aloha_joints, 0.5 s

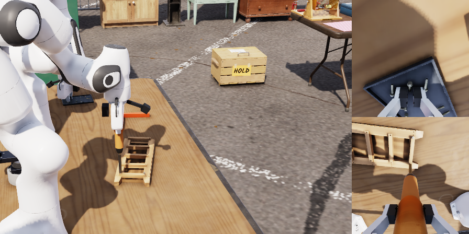R joints 28 -20 17 158 8 42 49, 335 -102 221, 0 0 -100, -21 -98 0, 34. L joints -62 18 1 163 7 0 -93, 217 665 15, 0 0 -100, 43 90 0, 7. Camera 110 -1511 940, 26 86 -43, 96 -28 2
[-1.080, 0.316, 0.016, 2.838, 0.119, -0.002, -1.625, 0.09, 0.481, -0.356, 0.294, 2.753, 0.143, 0.734, 0.859, 0.43]

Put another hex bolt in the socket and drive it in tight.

[-1.131, 0.316, 0.009, 2.840, -0.099, -0.003, -1.463, 0.11, 0.437, -0.354, 0.343, 2.761, 0.171, 0.718, 0.838, 0.00]
